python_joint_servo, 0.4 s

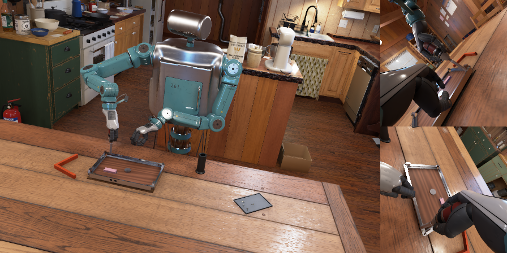R joints 55 56 -54 110 62 -78 17, 458 -263 145, -24 -16 -96, 84 47 -29, 25, tips 16 25 124, 24 66 125, 5 65 124. L joints 19 -4 -65 96 -30 -55 45, 393 -162 75, 37 -22 -91, -78 46 -43, 2, tips 17 -35 107, 18 -60 108, 6 -43 74. Torso joints 317. Base. Camera 1767 234 911, -89 -9 -44, -16 98 12
right.servo_j([0.954, 0.970, -0.947, 1.919, 1.088, -1.353, 0.289])
right.gripper.move(0.025)
right.move_thumb(0.016, 0.025, 0.124)
right.move_index(0.024, 0.066, 0.125)
right.move_middle(0.005, 0.065, 0.124)
left.servo_j([0.330, -0.065, -1.136, 1.674, -0.528, -0.960, 0.785])
left.gripper.move(0.002)
left.move_thumb(0.017, -0.035, 0.107)
left.move_index(0.018, -0.060, 0.108)
left.move_middle(0.006, -0.043, 0.074)
torso.move(0.317)
base.move(0.000, 0.000, 0.000)

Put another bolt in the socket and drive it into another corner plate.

right.servo_j([1.044, 0.831, -0.996, 1.750, 1.102, -1.492, 0.250])
right.gripper.move(0.011)
right.move_thumb(0.019, 0.058, 0.111)
right.move_index(0.022, 0.053, 0.121)
right.move_middle(0.005, 0.053, 0.119)
left.servo_j([0.330, -0.064, -1.135, 1.674, -0.526, -0.959, 0.785])
left.move_index(0.018, -0.059, 0.108)
